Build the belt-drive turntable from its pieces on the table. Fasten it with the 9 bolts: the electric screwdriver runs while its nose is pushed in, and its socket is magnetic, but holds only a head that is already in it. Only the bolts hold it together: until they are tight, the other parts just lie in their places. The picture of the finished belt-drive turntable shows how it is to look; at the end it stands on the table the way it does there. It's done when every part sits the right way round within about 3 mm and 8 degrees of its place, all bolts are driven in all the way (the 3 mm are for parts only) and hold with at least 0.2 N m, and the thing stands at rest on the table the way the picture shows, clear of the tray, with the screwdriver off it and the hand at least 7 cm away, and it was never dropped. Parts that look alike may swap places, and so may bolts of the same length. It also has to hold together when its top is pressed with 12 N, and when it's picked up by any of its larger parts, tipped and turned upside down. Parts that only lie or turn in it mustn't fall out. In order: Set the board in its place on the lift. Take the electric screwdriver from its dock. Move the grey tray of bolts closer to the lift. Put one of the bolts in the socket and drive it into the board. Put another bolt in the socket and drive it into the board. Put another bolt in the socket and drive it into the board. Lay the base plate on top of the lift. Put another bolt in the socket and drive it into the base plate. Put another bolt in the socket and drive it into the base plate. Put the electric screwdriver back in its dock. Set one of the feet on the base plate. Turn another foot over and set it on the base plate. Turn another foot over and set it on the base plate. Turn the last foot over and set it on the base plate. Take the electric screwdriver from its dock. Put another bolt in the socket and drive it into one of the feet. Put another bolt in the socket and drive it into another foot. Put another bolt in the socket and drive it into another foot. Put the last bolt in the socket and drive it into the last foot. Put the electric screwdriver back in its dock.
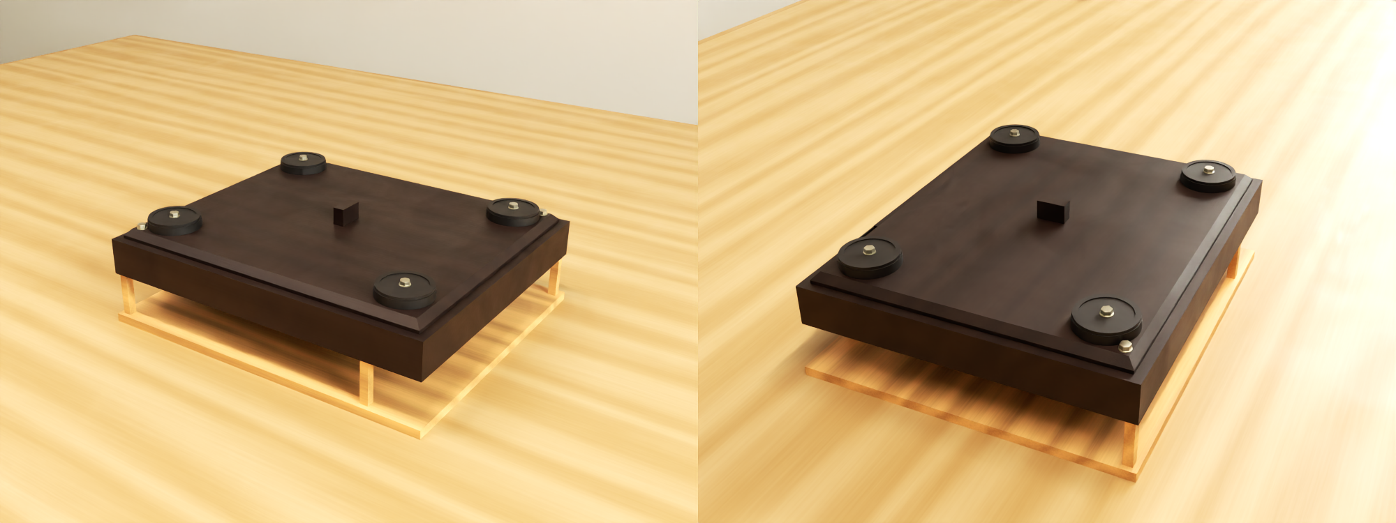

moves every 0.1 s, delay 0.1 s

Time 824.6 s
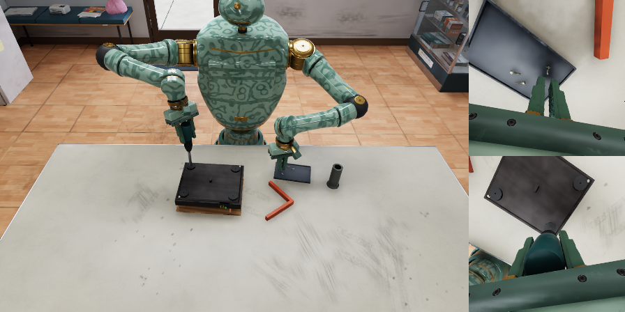C543 R453696484515597479424498435037e383639531 L543743493501600499403501477008e611683516

hold
hold
hold
hold
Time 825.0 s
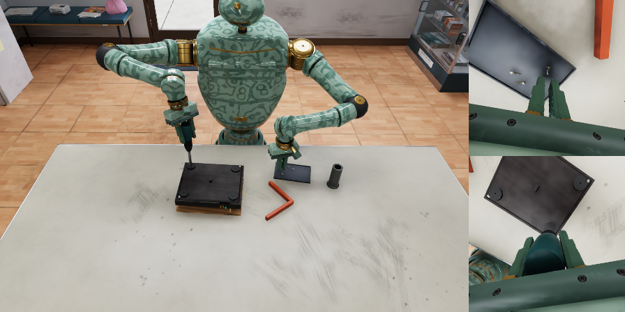C543 R453696484515597479424498435037e383639531 L543743493501600499403501477008e611683516

hold
hold
hold
hold
